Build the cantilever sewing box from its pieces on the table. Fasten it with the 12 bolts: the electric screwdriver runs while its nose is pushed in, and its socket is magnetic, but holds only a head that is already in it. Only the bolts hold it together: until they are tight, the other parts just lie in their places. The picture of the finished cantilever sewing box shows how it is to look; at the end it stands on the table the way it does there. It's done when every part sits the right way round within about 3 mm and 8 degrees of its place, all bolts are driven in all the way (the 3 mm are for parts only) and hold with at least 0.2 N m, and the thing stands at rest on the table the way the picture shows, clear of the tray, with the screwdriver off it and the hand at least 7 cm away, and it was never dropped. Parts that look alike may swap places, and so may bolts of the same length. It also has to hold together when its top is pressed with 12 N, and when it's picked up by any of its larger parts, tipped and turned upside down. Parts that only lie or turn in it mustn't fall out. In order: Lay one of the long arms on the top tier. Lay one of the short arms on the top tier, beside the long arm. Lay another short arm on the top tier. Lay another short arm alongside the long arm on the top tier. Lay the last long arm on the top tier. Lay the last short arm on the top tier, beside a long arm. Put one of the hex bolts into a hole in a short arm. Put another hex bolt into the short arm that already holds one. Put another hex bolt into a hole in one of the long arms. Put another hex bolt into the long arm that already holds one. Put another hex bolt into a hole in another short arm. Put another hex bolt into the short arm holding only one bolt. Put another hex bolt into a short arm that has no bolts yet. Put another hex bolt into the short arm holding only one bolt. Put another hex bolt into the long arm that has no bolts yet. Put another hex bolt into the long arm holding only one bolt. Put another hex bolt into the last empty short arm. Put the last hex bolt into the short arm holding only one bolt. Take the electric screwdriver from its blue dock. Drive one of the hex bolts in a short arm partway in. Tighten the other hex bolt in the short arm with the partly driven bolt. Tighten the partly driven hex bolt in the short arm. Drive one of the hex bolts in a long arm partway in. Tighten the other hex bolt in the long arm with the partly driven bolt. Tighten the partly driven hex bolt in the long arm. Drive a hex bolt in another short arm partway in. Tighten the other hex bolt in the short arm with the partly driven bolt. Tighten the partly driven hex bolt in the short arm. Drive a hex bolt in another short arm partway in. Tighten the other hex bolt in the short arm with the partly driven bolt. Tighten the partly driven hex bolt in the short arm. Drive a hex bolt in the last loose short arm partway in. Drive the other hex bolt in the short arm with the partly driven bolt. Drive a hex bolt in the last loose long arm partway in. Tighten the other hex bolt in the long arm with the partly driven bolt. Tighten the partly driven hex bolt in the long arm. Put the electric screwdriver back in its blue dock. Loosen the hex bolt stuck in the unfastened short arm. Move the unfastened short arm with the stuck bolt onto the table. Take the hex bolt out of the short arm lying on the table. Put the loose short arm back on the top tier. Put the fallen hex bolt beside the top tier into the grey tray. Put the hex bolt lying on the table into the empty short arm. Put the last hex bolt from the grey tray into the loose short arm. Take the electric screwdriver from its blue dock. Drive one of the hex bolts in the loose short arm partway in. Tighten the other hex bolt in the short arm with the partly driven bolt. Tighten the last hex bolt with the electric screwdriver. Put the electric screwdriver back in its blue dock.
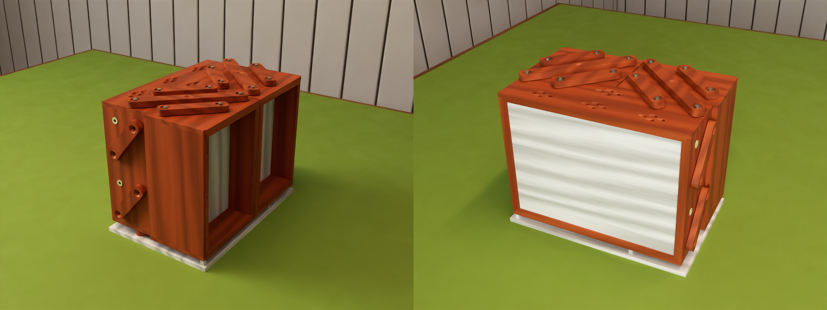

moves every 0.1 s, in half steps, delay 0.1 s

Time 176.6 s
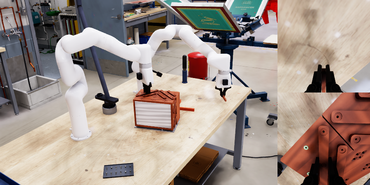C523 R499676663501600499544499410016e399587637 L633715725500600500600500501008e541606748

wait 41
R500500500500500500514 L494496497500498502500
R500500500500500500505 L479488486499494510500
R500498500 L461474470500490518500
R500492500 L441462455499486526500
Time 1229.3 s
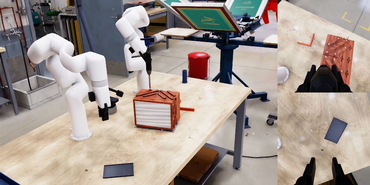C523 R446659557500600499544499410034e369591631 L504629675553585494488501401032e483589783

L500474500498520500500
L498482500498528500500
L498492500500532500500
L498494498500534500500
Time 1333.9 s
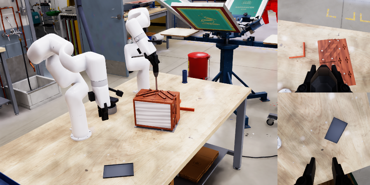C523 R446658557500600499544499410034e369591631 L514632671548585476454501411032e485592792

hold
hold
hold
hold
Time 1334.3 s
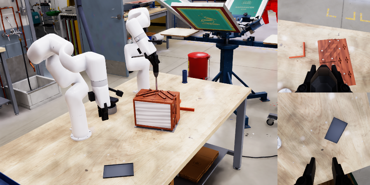C523 R446658557500600499544499410034e369591631 L514632671547585477454501411032e485592792

L500490500
L500480500
L496468498
L489466495
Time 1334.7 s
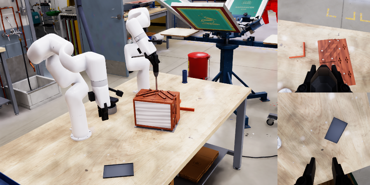C523 R446658557500600499544499410034e369591631 L514631671547585476454501411032e485592792

L466476483
L443480471
L420486461
L416490460
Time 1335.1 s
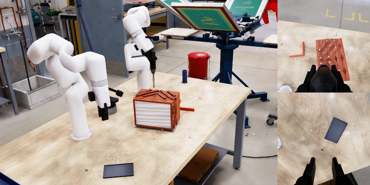C523 R446658557500600499544499410034e369591631 L508625668547585477454501411032e485590788

L412494458
L416496460
L433498468
L452498477
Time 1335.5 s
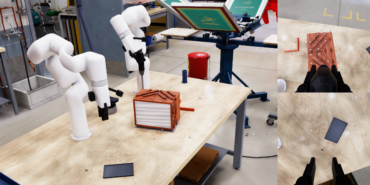C523 R446658557500600499544499410034e369591631 L491624659547585477455501411032e486588777

L475498486
L489498495
L498498500
hold
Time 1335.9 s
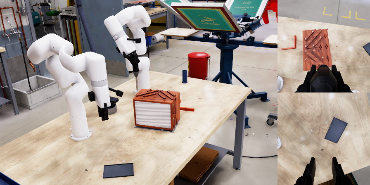C523 R446658557500600499544499410034e369591631 L484624656548585477455501411032e486587772

hold
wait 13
L498500500
L498506500
L498514502
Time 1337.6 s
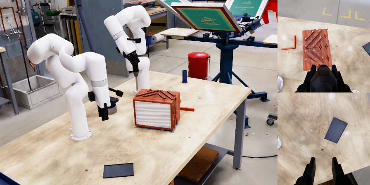C523 R446658557500600499544499410034e369591631 L484624656547585477454501411032e486587772

L498520502
L498518502
L498516500
L498512500
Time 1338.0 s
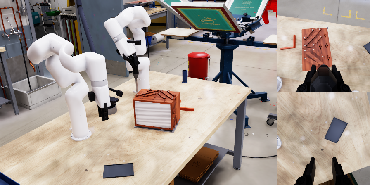C523 R446658557500600499544499410034e369591631 L484628656548585477454501411032e486587773

L498508500
L500508502
L500504500
L500502500
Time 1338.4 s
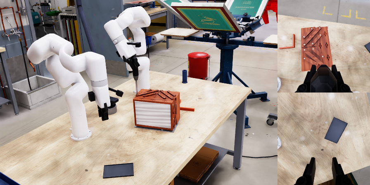C523 R446658557500600499544499410034e369591631 L484631656547585477454501411032e486587773

L500504500
hold
L500506500
hold
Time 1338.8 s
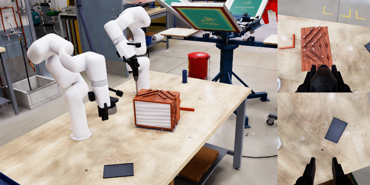C523 R446658557500600499544499410034e369591631 L484631656547585477454501411032e486587773

L500504500
hold
hold
L500502500
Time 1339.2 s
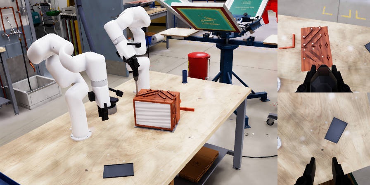C523 R446658557500600499544499410034e369591631 L484631656548585477454501411032e486587773

hold
hold
hold
hold
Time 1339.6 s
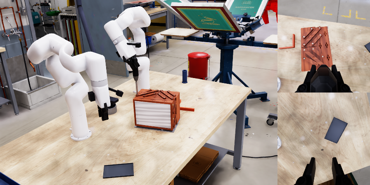C523 R446658557500600499544499410034e369591631 L484631656548585477454501411032e486587773

hold
hold
L500500500
hold
